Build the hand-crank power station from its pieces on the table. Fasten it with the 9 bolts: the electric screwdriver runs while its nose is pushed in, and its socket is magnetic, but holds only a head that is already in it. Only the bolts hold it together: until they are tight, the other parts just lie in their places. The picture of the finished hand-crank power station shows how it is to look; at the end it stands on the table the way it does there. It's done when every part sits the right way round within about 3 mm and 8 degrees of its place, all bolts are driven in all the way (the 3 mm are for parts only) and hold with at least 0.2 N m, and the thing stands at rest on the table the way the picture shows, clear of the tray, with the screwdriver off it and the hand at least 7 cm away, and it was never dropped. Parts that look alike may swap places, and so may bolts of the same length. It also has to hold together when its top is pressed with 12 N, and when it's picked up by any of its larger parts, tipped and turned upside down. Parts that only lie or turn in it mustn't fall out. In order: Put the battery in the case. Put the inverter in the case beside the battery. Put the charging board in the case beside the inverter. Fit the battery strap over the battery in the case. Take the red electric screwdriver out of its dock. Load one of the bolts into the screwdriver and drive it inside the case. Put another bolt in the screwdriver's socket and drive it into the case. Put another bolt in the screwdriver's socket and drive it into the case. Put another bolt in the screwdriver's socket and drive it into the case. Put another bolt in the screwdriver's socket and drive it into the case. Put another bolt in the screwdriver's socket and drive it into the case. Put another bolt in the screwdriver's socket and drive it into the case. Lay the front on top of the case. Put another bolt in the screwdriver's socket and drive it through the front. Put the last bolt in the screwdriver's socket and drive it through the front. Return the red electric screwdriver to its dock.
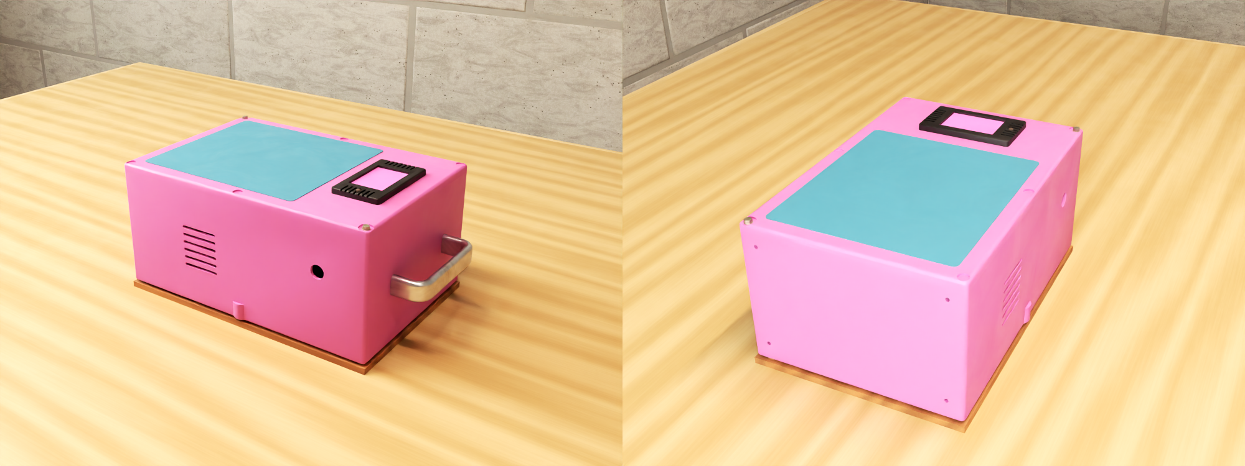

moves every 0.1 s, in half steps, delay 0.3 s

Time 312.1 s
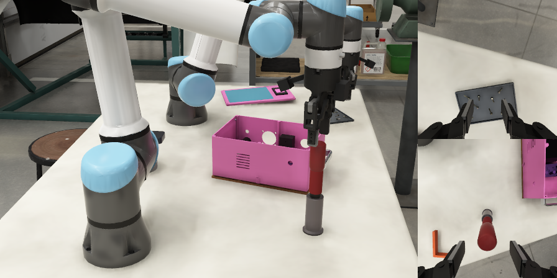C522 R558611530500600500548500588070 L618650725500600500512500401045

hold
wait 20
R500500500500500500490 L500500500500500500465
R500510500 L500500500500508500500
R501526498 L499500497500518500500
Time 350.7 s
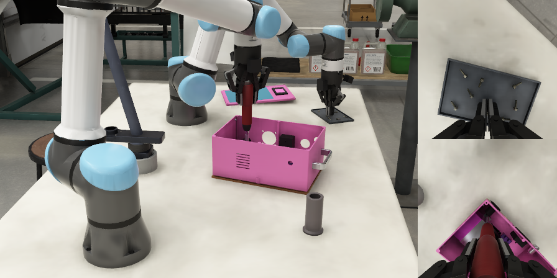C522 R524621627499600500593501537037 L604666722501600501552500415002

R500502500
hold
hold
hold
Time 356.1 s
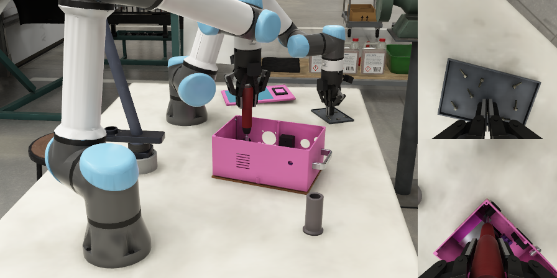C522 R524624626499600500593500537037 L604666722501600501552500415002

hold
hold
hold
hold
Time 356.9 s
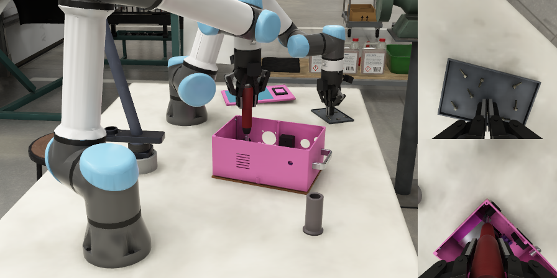C522 R524624626499600500593500537037 L604666722501600501552500415002

R500486500 L496474494497498501500
R500466500 L489454483493496506500
R500444500 L477454464484492513500
R502430501 L463466444478490520500
R502428501 L458478435475488523500
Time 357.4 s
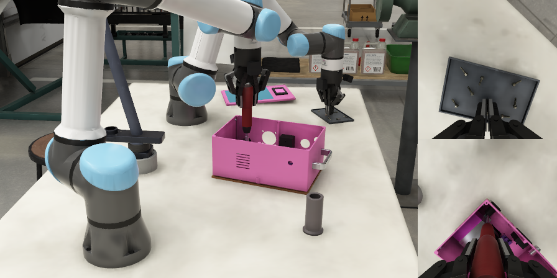C522 R524622626500600500593500537037 L603662721501600499553499415002

R501428503 L456482435472488524500
R501426503 L456484435471488526500
R503424503 L457482433471486526500
R511420506500502500500 L457482433471486526500
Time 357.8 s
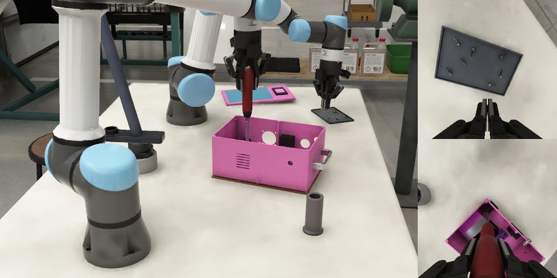C522 R524607626500600500593500537037 L595655709487598483560494420002

R522428515500508500500 L457482433469488525500
R553456530499518502500 L457480433469488525500
R580484544501528503500 L457480433471486526500
R589494548502532501500 L459482433471486526500
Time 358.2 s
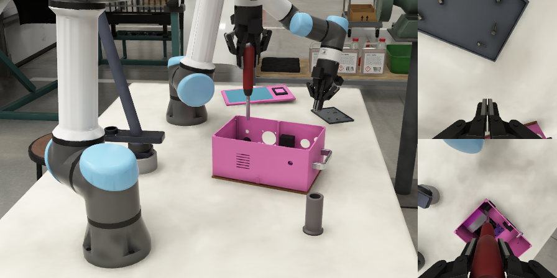C522 R526590628501600501593499536037 L586652694473588462569490428002

R586492545501530498500 L459482433469488525500
R575494540501526498500 L458482435470488523500
R559500530502522501500 L458482435472486524500
R538510518502514501500 L458482435471486526500
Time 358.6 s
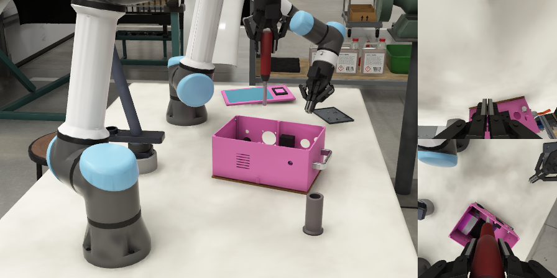C522 R542586637500600501599500516037 L576648680464572441578489438002

R518518509 L460482436470488523500
R505510504501502498500 L458480435470488523500
L458480435471486526500
R500496500 L460480436472486524500
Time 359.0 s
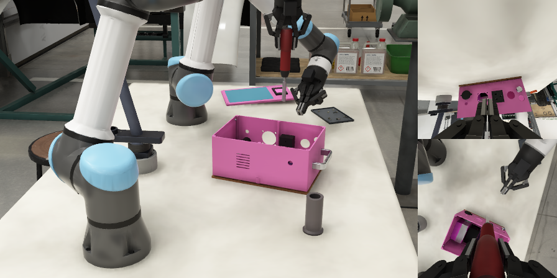C522 R553587643499600501600501502037 L567644665459552425585491448002

L462482441475488523500
L470486455479490518500
L480492469485494512500
L490496486492496505500
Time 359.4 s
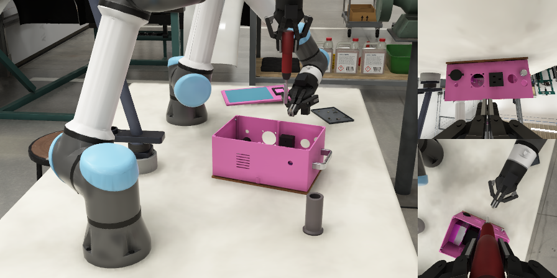C522 R554588643500600501600500501037 L558639651460529413590496457002

L497500497497498503500
L500500500
hold
hold
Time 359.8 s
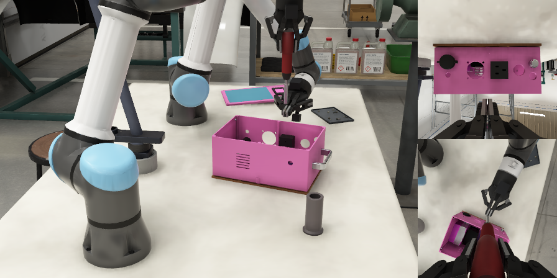C522 R554588643500600501600500501037 L555638646462518409592499461002

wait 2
R500504500
R500512500
R500516500
R500516500
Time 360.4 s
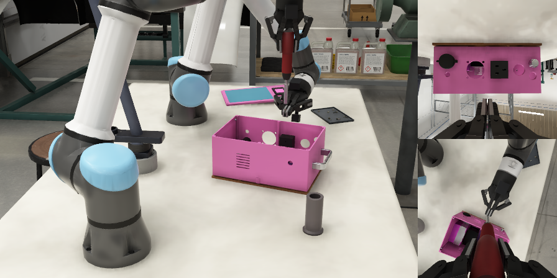C522 R554589643500600501600500501037 L555638646462517409592500461002

R500512500500482500500
R500506500500446500500
R500502500500420500500
R500500500500412500500
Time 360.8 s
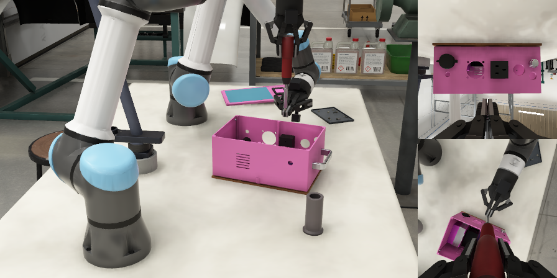C522 R554592643500600501600500507037 L555638646462517409592500461002

R500500500500410500500
R500500500500408500500
R500498500500408500500
R500498500500408500500
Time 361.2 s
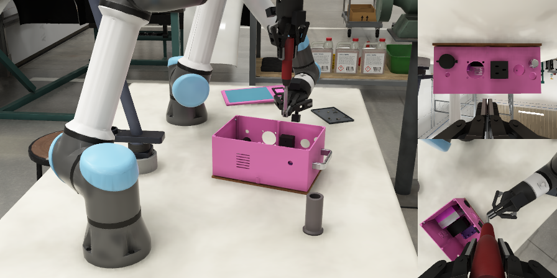C522 R554593643499600501575500566037 L555638646462517409592500461002

R500498500500408500500
R500498500500432500500
R500500500500504500500
R500500500500564500500
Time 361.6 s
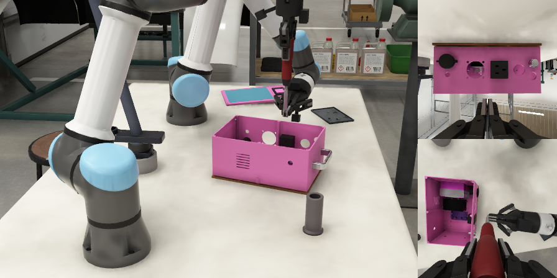C522 R554593643499600500514500599037 L555638646462517409592500461002

R500500500500588500500
R502498501500590500500
R502498501500592500500
R500498500500592500500
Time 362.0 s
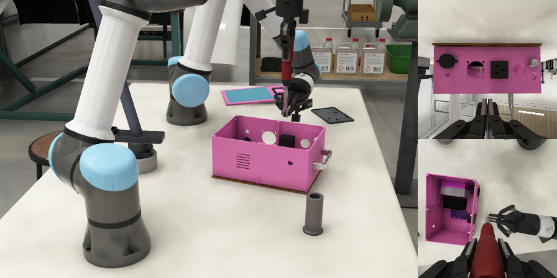C522 R554593643499600500543500590037 L555638646462517409592500461002

R498498499500590500500
R498498499500592500500
R500498500500582500500
R500500500500542500500
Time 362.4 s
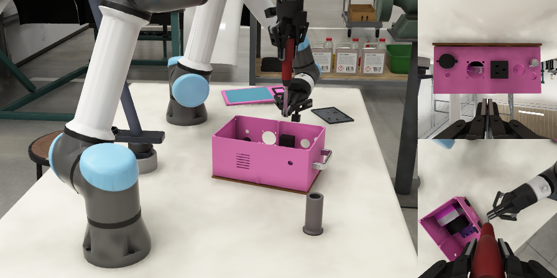C522 R554593643499600501591500541037 L555638646462517409592500461002

R500500500500496500500
R500500500500476500500
R500500500500474500500
R500500500500484500500
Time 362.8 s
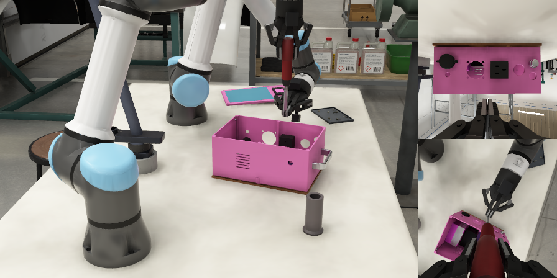C522 R554593643500600501600500510037 L555638646462518409592500461001

hold
hold
hold
hold
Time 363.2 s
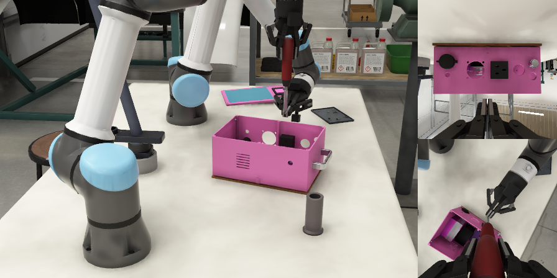C522 R554593643499600501598500522037 L555638646462518409592500461002

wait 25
L500500500500500500503
hold
R498488499 L505498508
R497464497500498500500 L513496528501502498500
R481458482500496500500 L526498546507504494500
R455476455500490500500 L537504556514508486500
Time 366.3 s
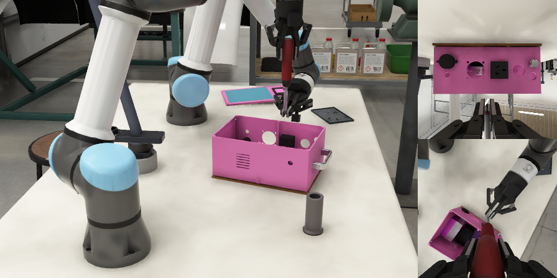C522 R554594643499600501598500522037 L555638646462518409592500461008

R434494437500486500500 L543510557520512480500
R425500432498486499500 L545514551523514479505
R430508436498486499500 L544516548524516477500
R442522444498488499500 L543516550524516475495
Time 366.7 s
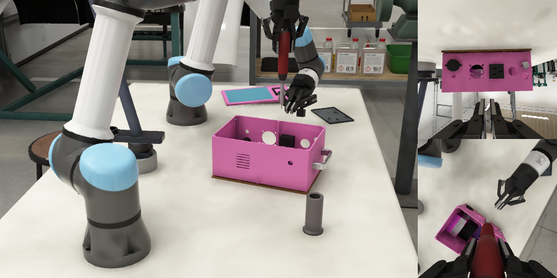C522 R547587636500600501596500527037 L561638656460527412590496458008

R461540460497492501500 L544516548526514476500
R483554483 L544516548526514476500
R495564496 L546518549526516476500
R500566500500500500500 L547518547526516476500
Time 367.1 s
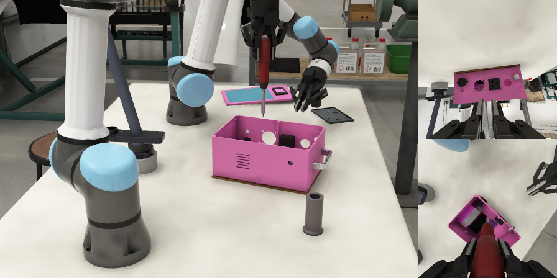C522 R533592623500600501593500536037 L571641668457548423584489447009

R500564500 L545518546526514476500
R499562502 L544516548524514475500
R497556501 L544516548524516475500
R498544499 L546516549527516474500
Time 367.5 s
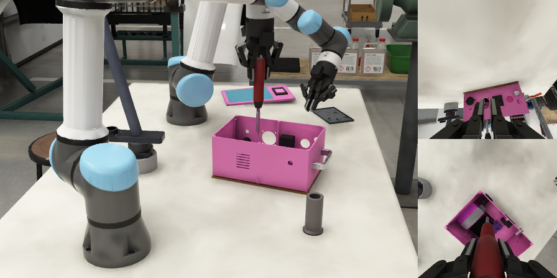C522 R532606622500600500593500537037 L580645678460569439575486435009

R501526498 L546516549526514476500
L546514549526514476500
R500500500 L546516549527514474500
L544514548527514474500
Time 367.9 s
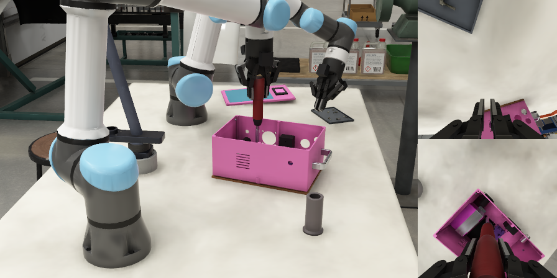C522 R532617622500600500593500537037 L590648689468585457565486425009

L544516548526516476500
L545514546524516475500
L545514546524514475500
L545516546526514476500
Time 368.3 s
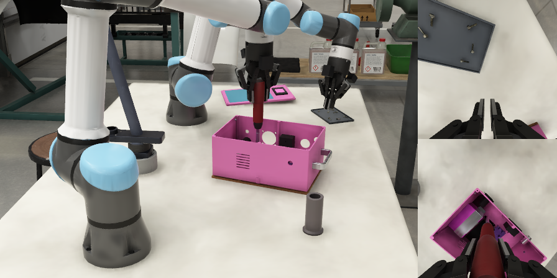C522 R532618622500600500593500537037 L600652700481595477554490417009

L539520540523512479500
L525524524514508484500
L515522512508504490500
L505512504504502495500
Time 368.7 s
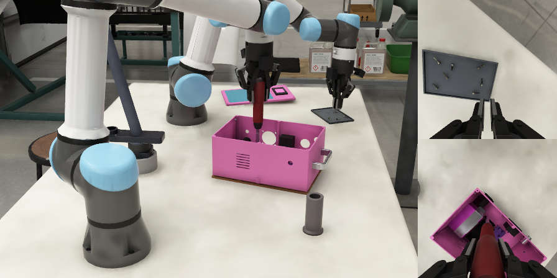C522 R532618622500600500593500537037 L609655710496600495544498410009

hold
L500500500
hold
hold
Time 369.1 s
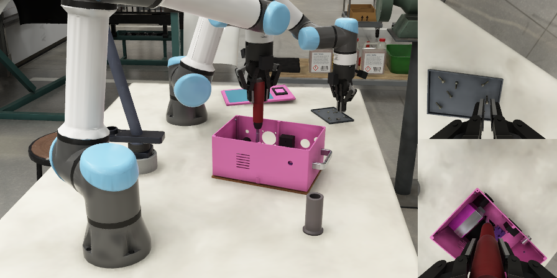C522 R532618622500600500593500537037 L612658713501600500541500409009

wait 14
R499500497 L500506500
R496502492 L500514500500498500500
R496502492 L500522500
R500502496 L500524500500498500500
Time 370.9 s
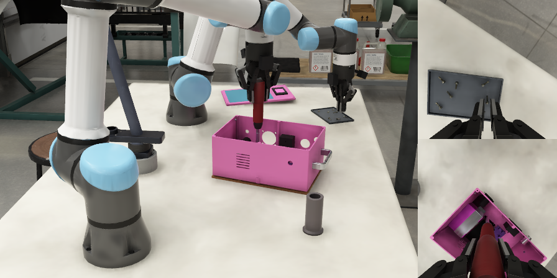C522 R532618622500600500593500537037 L612659713502600500541500409009

R501504498 L500522500
R500506500 L500518500
R500506500 L502512501
R500504500 L500506500
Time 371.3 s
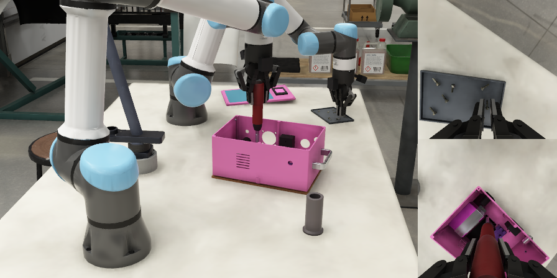C522 R531619621500600500593500537037 L612664713501600500542500409009

R500502500 L500504500
L500504500
hold
hold
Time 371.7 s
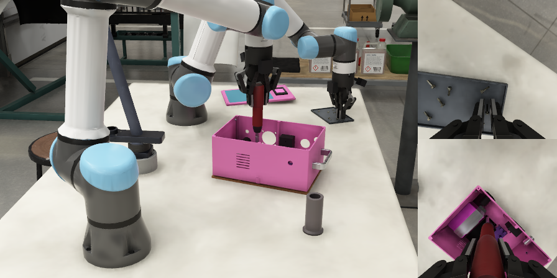C522 R531621621500600500593500537037 L612666713502600500542500409009

L500502500500500500495
L500502500500500500495
L500502500500500500494
hold
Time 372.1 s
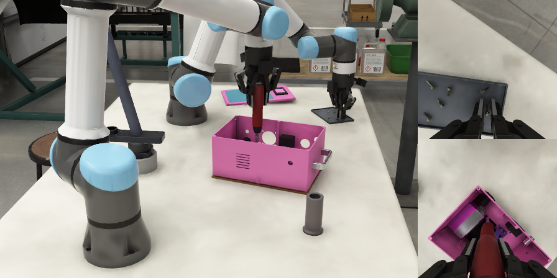C522 R531621621500600500593500537037 L612666713502600500542500409002

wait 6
R501500503
R503500503
R503500503
R503500503
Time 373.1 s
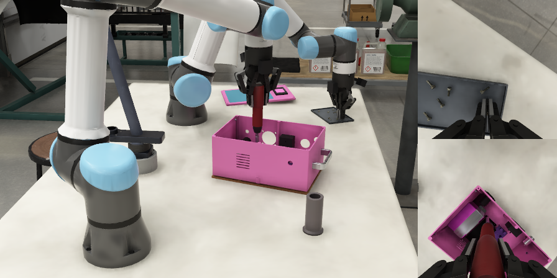C522 R531621621500600500593500537037 L612666713502600500542500409002

hold
hold
hold
hold
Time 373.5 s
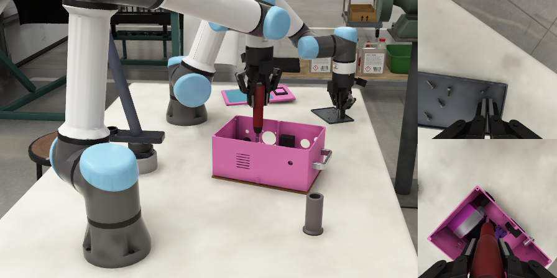C522 R532621621499600499593501537037 L612666713502600500542500409002

hold
hold
hold
hold
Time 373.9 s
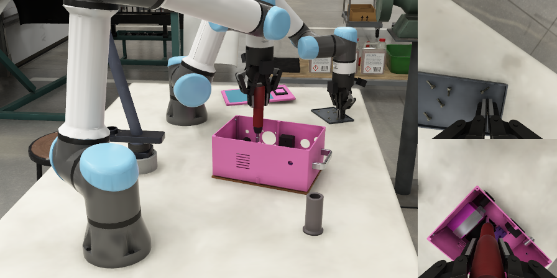C522 R532621621499600499593501537037 L612666713502600500542500409002

hold
hold
hold
hold
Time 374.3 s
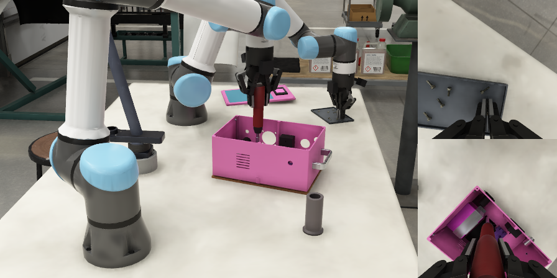C522 R532621621499600499593501537037 L612666713502600500542500409002

hold
hold
R501498503
hold
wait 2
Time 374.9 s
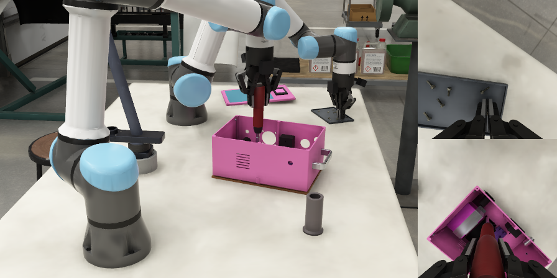C522 R532621621499600499593501537037 L612666713502600500542500409002

hold
hold
hold
hold
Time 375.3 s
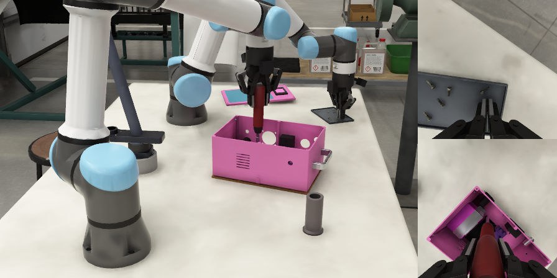C522 R532621621499600499593501537037 L612666713502600500542500409002

hold
hold
hold
hold
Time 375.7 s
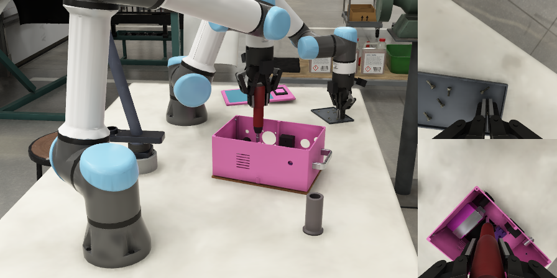C522 R532621621499600499593501537037 L612666713502600500542500409002

hold
R499498497
R498498495
R497502497
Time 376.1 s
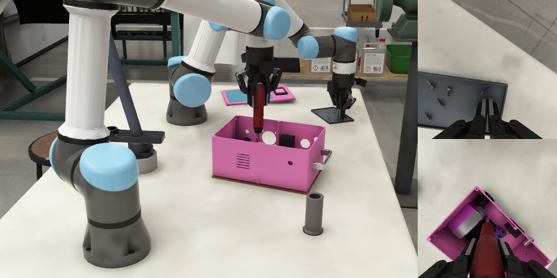C522 R532621621499600499593501537037 L612666713502600500542500409002

R498506499
R500508500
R501512498
R501512498
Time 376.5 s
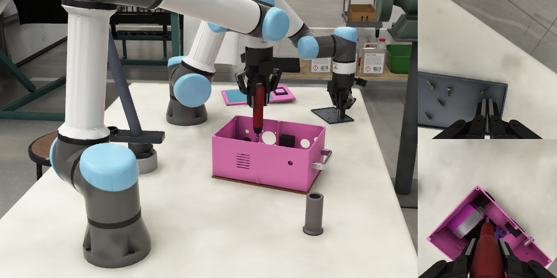C522 R531621621500600500593500537037 L612666713502600500542500409002

hold
R500508500
hold
hold
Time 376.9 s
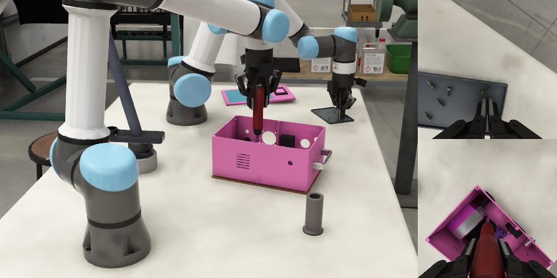C522 R532622621500600500593500537037 L612666713502600500542500409002

hold
hold
hold
R500510500
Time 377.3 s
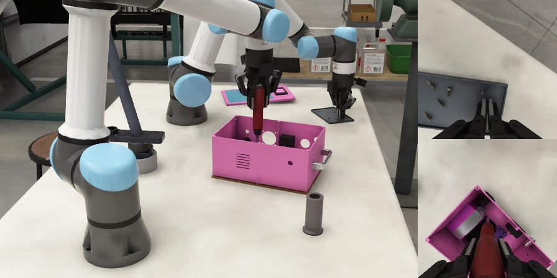C522 R532622621500600500593500537037 L612666713502600500542500409002

hold
hold
hold
hold
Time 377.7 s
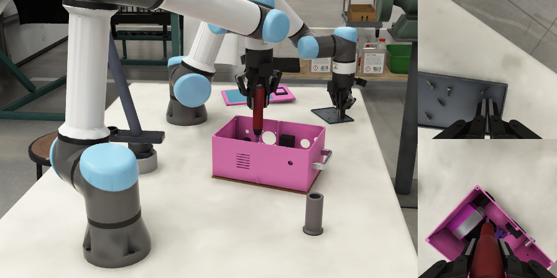C522 R532623621499600500593500537037 L612666713502600500542500409002

hold
hold
hold
hold
